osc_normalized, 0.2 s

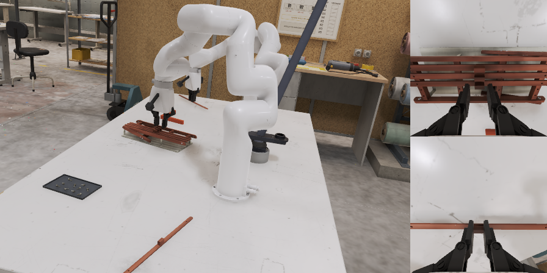R 430 -660 46, -1 -1 -100, 73 -68 0, 17. L 419 -17 88, 1 1 -100, 97 -25 0, 30. Camera -16 1429 593, 15 -93 -35, -97 -20 10

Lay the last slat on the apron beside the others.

[-0.002, 0.036, 0.141, -0.002, -0.003, -0.053, 0.80, 0.000, 0.124, 0.148, -0.001, -0.002, -0.087, 0.32]
